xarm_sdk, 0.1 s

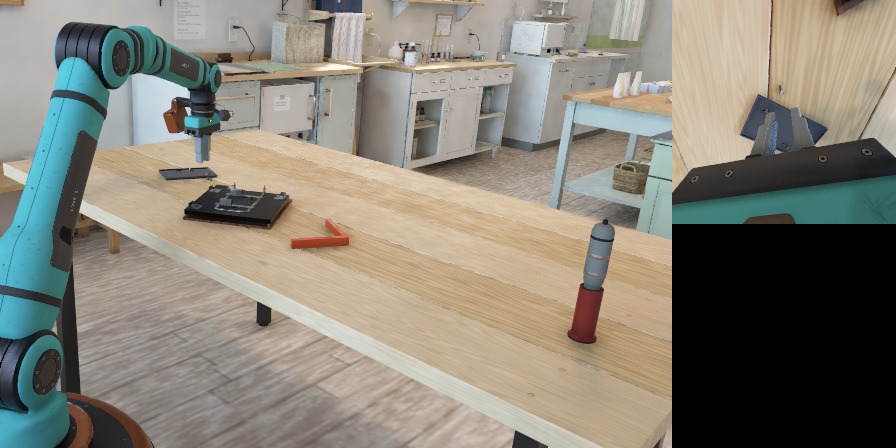R 804 427 824, 0 0 -100, -94 -33 0, 21. Base. Camera -366 -1097 1297, 72 62 -32, 67 -74 7
arm.set_servo_cartesian([804.2, 427.0, 823.7, -179.9, -0.1, -70.8])
arm.set_gripper_position(163)
base.move(0.0, 0.0, 0.0)

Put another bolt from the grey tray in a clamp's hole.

arm.set_servo_cartesian([807.6, 416.8, 808.0, -180.0, -0.1, -70.3])
arm.set_gripper_position(116)
base.move(0.0, -0.1, 0.0)
